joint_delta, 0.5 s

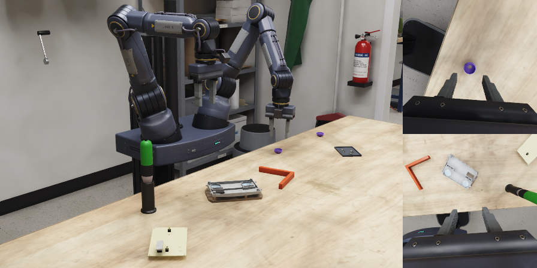R joints 28 13 40 87 -28 88 13, 430 -276 308, 0 -1 -100, 0 -100 1, 51. L joints -2 22 -1 121 -31 41 -43, 373 216 82, -1 0 -100, 93 37 -1, 52. Torso joints 455. Base. Camera 1477 -1374 644, -67 69 -28, 72 70 0

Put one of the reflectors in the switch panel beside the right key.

L504537484509475452517500 B500500500
